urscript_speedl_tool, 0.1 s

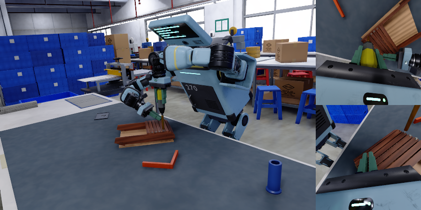R -24 433 1282, 79 50 -34, -40 0 -92, 5. L -6 290 1128, 0 100 0, -67 0 74, 33. Base. Camera 513, -2 27 96, 100 8 0

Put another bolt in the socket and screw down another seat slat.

speedl(in_tool([0.000, 0.000, 0.000, 0.00, 0.00, 0.00]), a=5) # right
rq_move(237) # right
speedl(in_tool([0.000, 0.000, 0.000, 0.00, 0.00, 0.00]), a=5) # left
rq_move(254) # left
set_base([0.000, 0.000, 0.00])
